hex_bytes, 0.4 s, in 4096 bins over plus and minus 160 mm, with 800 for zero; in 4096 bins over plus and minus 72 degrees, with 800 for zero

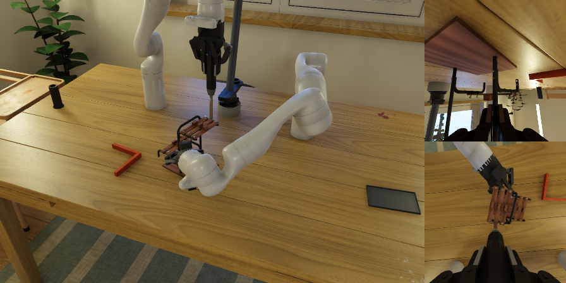R -7 444 1045, -1 100 0, -89 -1 45, 30. L -110 718 977, -30 42 86, -95 -1 -32, 6. Camera 814, 0 57 82, 100 1 0

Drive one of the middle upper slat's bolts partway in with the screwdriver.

8088177FA80980A800C29800800800800800800FFF
